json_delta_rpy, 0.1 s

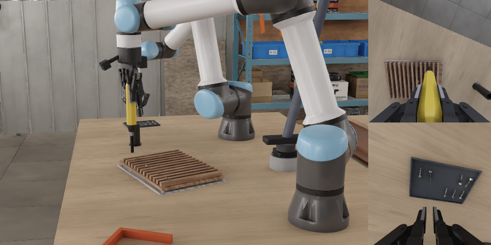R 445 -654 72, -12 28 -95, -92 -39 0, 12. L 503 -46 255, 0 0 -100, 36 -93 1, 29. Camera 569 1569 539, -14 -96 -23, -99 15 0

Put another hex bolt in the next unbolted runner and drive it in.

{"right": {"position": {"x": -0.5, "y": -0.3, "z": 0.2}}, "left": {"grip": 0.23}}
